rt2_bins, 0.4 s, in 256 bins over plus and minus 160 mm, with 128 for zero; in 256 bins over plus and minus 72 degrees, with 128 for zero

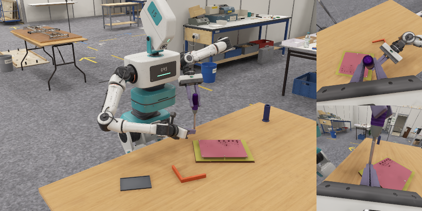R 431 -28 116, -9 92 -37, 100 9 0, 2. L 436 -19 278, 54 -25 -81, -42 -91 0, 32. Base. Camera 1537 -1152 925, -72 57 -38, 63 78 -2

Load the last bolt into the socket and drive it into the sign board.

0 128 128 128 127 128 128 222 128 129 127 128 128 128 254 128 128 128
